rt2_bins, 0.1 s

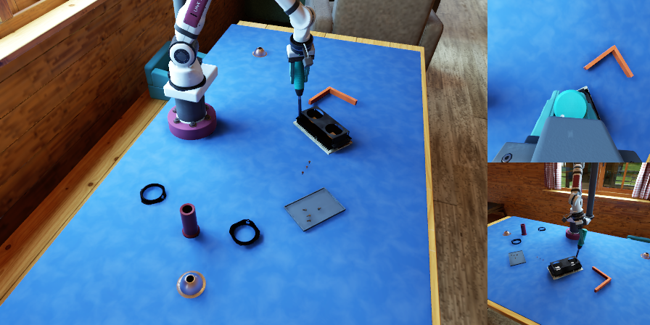R 335 163 159, 1 26 -96, 93 36 11, 34. Camera 486 -901 814, -22 67 -71, 95 31 0

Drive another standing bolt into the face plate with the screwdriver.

0 125 129 127 125 124 130 255
